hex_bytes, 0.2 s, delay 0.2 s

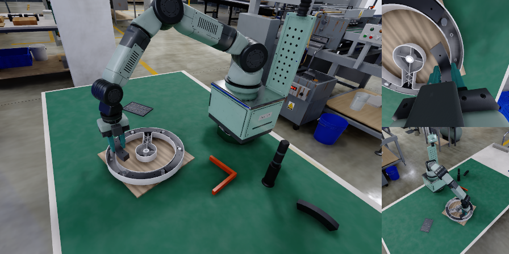R -244 532 596, 0 100 0, -82 0 -57, 28. Camera 616, 4 58 81, 100 -6 0

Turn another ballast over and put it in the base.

86A8768187FB8027F1FFF
